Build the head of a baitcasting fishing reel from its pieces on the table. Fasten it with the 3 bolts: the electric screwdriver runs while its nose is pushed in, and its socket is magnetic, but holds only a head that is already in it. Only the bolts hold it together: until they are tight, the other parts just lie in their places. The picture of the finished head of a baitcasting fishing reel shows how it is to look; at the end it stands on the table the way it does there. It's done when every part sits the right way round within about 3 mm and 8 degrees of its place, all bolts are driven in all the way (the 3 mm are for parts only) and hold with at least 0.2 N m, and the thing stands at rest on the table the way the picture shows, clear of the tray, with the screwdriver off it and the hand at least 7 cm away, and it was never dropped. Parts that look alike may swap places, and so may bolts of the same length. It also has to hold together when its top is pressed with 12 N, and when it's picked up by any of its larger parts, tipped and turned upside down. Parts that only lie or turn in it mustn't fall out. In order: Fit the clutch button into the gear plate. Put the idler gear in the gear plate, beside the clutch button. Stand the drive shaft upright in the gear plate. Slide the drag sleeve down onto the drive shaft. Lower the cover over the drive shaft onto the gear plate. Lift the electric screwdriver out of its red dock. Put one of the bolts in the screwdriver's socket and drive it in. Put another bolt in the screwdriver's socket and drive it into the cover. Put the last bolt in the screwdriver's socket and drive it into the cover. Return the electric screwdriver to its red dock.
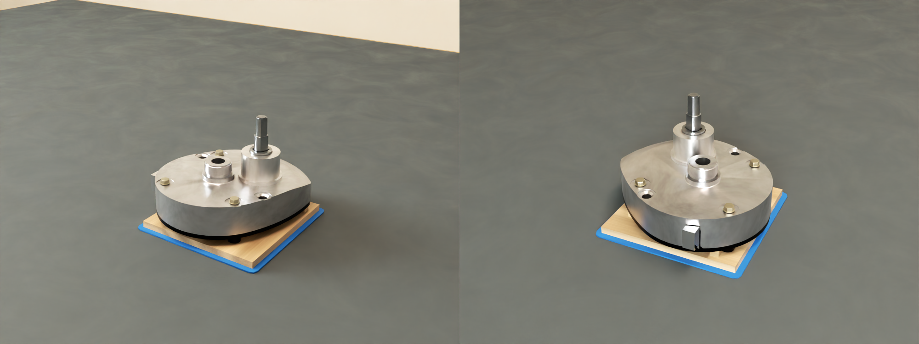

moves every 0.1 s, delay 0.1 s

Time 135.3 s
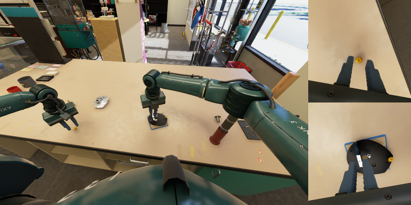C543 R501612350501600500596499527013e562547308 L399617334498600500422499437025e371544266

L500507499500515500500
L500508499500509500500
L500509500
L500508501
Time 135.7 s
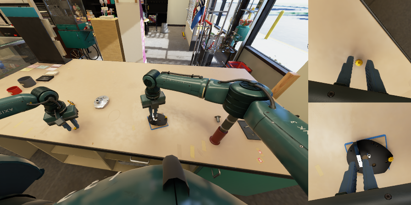C543 R501612350501600500596499527013e562547308 L399620334498600501409499458025e371545267

L500505500
L500503499500500500475
hold
hold
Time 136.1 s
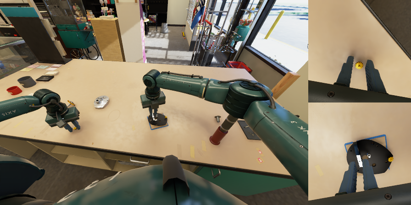C543 R501612350501600500596499527013e562547308 L399622334499600501409499458021e372546267

hold
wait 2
L500499501
L500497501
L500494500
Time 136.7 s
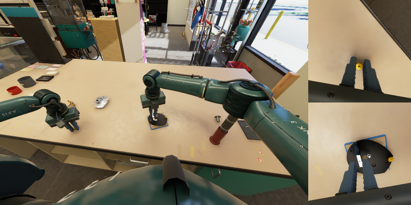C543 R501612350501600500596499527013e562547308 L399622334499600501409499458014e372546267

L500489500
L500485500
L500483500
L500485500
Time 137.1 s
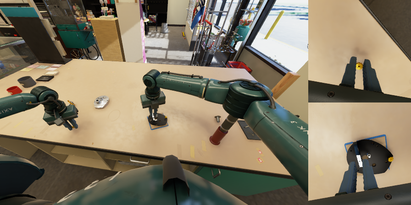C543 R501612350501600500596499527013e562547308 L399618334498600501409499458014e371544266

L500489501
L501494500
hold
hold
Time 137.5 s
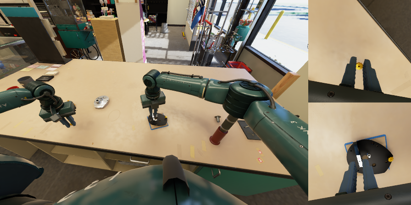C543 R501612350501600500596499527013e562547308 L399613334498600501409499458014e371543266

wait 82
R501499500 L501500500
R504496499500499500500 L505500501500501500500
R509491497 L512500501500502500500
R515485493500498500500 L522499501500503500500
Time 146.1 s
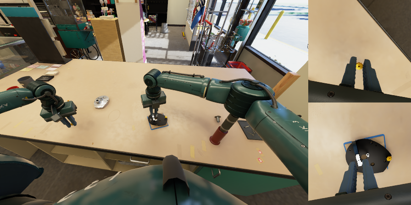C543 R502611349501600500596499528013e563546308 L401613334499600501409499459014e371543266

R522479490500497500500 L531499502500505500500
R529473486500497501500 L540499504500506500500e508515519
R534469484499496501500 L546499505500507500500
R537467483499495500500e540480490 L550499505500508500500
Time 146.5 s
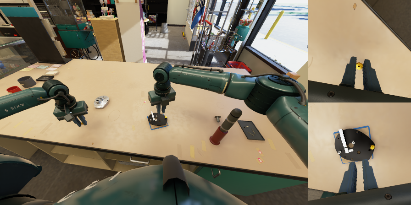C543 R513601344500600501595500532013e575542307 L415613335499600501406499466014e373548271

R537469483499495499500 L551500505500508500500
R538471483500495500500 L552500505500508500500
R539473484499495500500 L552500504500508500500
R540473485499495500500 L552499504501507500500
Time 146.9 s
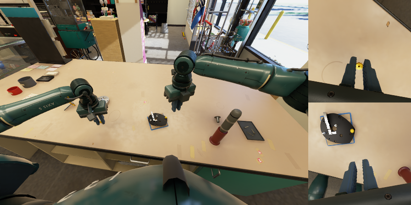C544 R528590334499600501591500540013e592538298 L436616333499600501403499477014e381561279

R540474484499495500500 L551499504501507500500
R540475482499495500500e533488475 L551499504500508500500
R540475481499495500500 L551499505500508500500
R541474482499495500500 L551500506500508500500
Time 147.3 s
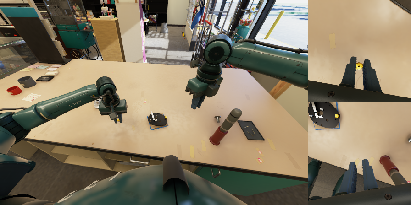C544 R545579326499600500588501547013e607533289 L459615335498600502401499488014e394568292

R544474483500495500500 L551500506500508500500
R546478483500495500500 L552499506501508499500
R546480483499494500500e526495465 L552498506501508499500
R545482483499494500500 L551499505500508500500
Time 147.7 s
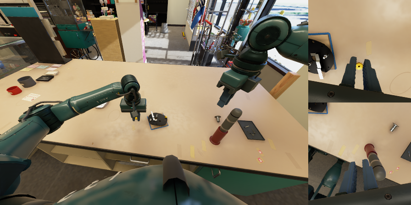C543 R565566322499600501585501553013e621528277 L482612342499600502400499501014e413569309

R543484483500495500500 L551499503500508500500
R536489484499496500500 L550499503501508500500
R527491488499496499500e510506481 L546499504501507500500
R517494492500497499500e504519495 L539504504501506499500
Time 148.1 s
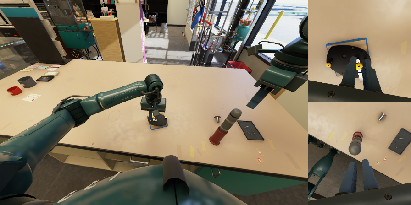C544 R581562312498600500580502560013e629530261 L503614340498600503401498512014e432572311

R511497495e501528503 L531508504500505499500
R507499497 L521510503
L513509502501501500500
L505508501501501500500
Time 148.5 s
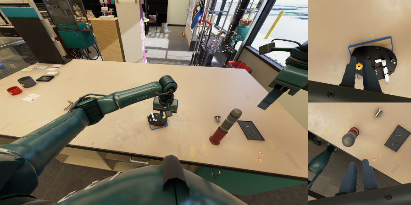C544 R585561310499600500579501562013e630538259 L514618342499600503402498517014e445571313

L501506500
hold
hold
hold
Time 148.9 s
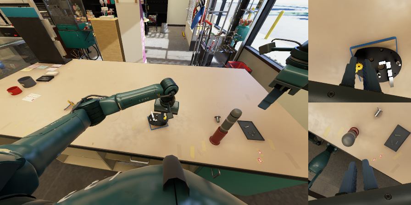C544 R585561310499600500579501562013e631538259 L515620342499600503402498518014e446572313

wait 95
L501501501499500500500
L502501503498500500500
L502501503
L501501501
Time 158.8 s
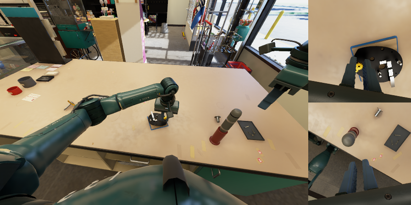C544 R585561310499600500579501562013e631538259 L516620342499600501402499518014e447572313

L500502500
L500502500
L500502500
L500502500
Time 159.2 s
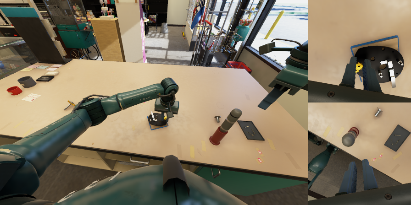C544 R585561310499600500579501562013e631538259 L516621343499600501402499518014e447572313

L500502500
hold
L500501500
L500502500
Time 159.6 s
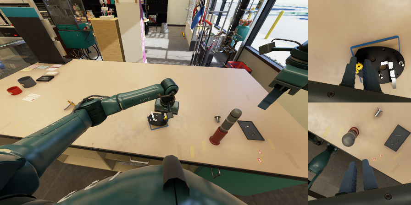C544 R585561310499600500579501562013e631538259 L516621343499600502402499518014e447572313

L500502501
L501502501
hold
L501502501
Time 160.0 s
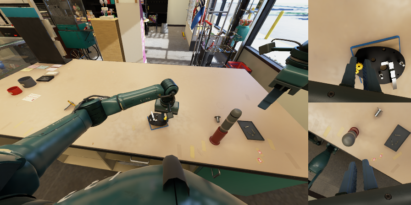C544 R585561310499600500579501562013e631538259 L516622343499600501402499518014e447572313

L501502502
L501501502
hold
L501500501
L501501501
hold
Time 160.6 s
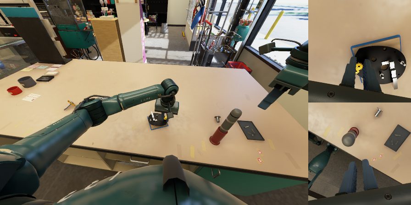C544 R585561310499600500579501562013e631538259 L516622343499600501402499518014e448572313

hold
L501502501
L500502501
L500501501
hold
L500501501
hold
hold
L500502500
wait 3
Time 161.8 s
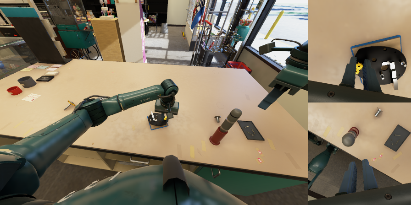C544 R585561310499600500579501562013e631538259 L516622343499600502402499518014e448572313

hold
hold
Le494457517
hold
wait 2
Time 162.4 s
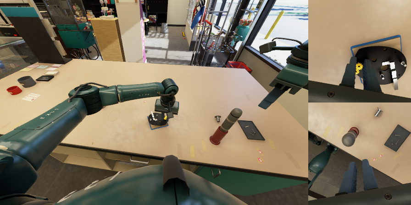C543 R586558313499600500580501561013e631535262 L517619347499600502402499519014e447559321

hold
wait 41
L500501500500500500514
L500501500500500500509
hold
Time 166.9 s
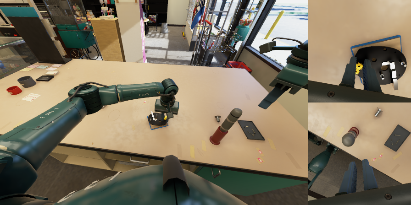C543 R586558313499600500580501561013e631535262 L517620347499600502402499519018e447558321

hold
L500499500
L500497500
L500494500
L500491500
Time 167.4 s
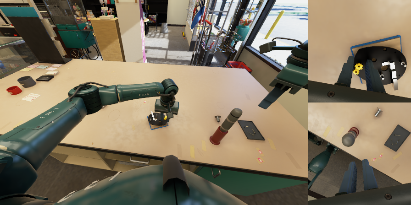C543 R586558313499600500580501561013e631535262 L517619347499600502402499519023e447558321

L500488500
L500487501
L500488501
L500491500
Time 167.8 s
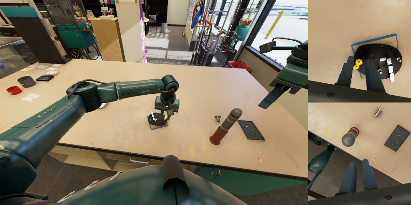C543 R586558313499600500580501561013e631535262 L517615347499600502402499519023e446556322

L501494500
hold
L500499500
L500499500
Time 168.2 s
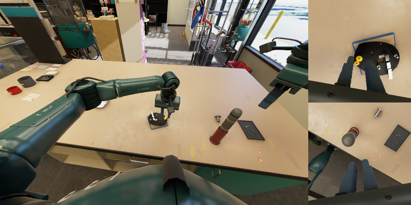C543 R586558313499600500580501561013e631535262 L517612347499600502402499519023e447555322

hold
hold
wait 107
R499501502500501500500
R498501504502503501500
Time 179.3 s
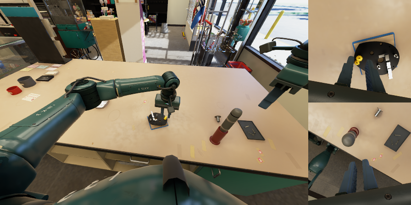C543 R586558313499600500580501561013e631535262 L517612347499600502402499519023e446555322

R497502507503506502500
R496502509505508503500
R495503513506510504500
R494503515507512504500
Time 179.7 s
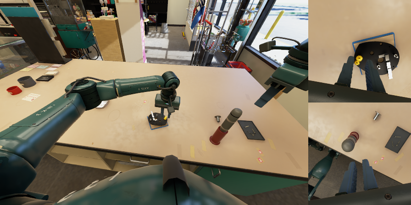C543 R585559316496600505584501554013e631536262 L517612347499600502402499519023e446555322

R492503518508513505500
R491502521510515507500
R491502523511517509500e502500496
R491501525512519510500
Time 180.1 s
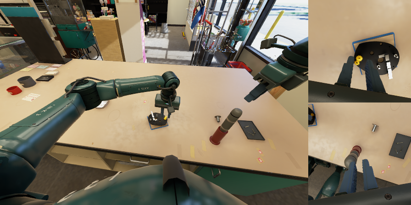C543 R582560324491598518593502537013e631537262 L517612347499600502402499519023e447555322

R491499527512520512500
R490496529513520514500e502503496 L500501500
R490494531514521516500
R489491531514521518500e502502496
